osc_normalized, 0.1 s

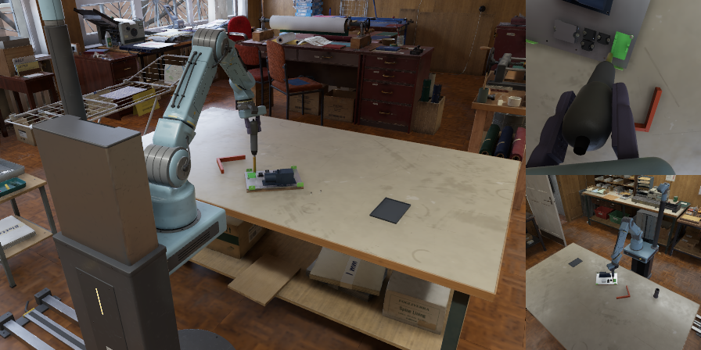R 595 74 968, -11 -23 -97, -92 40 1, 34. Base. Camera -697 -812 1543, 75 49 -44, 53 -85 -2

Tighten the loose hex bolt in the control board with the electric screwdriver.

[-0.001, 0.002, -0.006, 0.000, 0.000, 0.000, 0.45, 0.000, 0.000, 0.000]
